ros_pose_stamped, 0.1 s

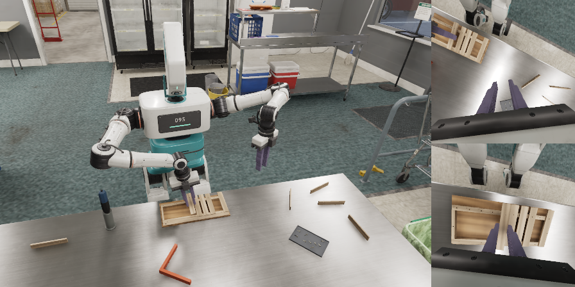R 352 -9 52, 1 17 -98, 8 98 17, 23. L 430 299 262, 1 0 -100, -48 88 0, 32. Base. Camera 1308 -239 1035, -79 28 -55, 32 95 3
right_pose: {position: {x: 0.3519, y: -0.0093, z: 0.0520}, orientation: {x: 0.042, y: 0.995, z: 0.087, w: 0.003}}
right_gripper: {position: 0.0227}
left_pose: {position: {x: 0.4295, y: 0.2986, z: 0.2622}, orientation: {x: -0.249, y: 0.969, z: 0.001, w: 0.004}}
left_gripper: {position: 0.0317}
base: {forward: 0.0000, left: 0.0000, turn_left: 0.000}

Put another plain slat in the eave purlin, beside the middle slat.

right_pose: {position: {x: 0.3518, y: -0.0103, z: 0.0450}, orientation: {x: 0.043, y: 0.995, z: 0.087, w: 0.003}}
right_gripper: {position: 0.0004}
left_pose: {position: {x: 0.4296, y: 0.2986, z: 0.2625}, orientation: {x: -0.249, y: 0.969, z: 0.001, w: 0.004}}
base: {forward: 0.0000, left: 0.0001, turn_left: 0.000}
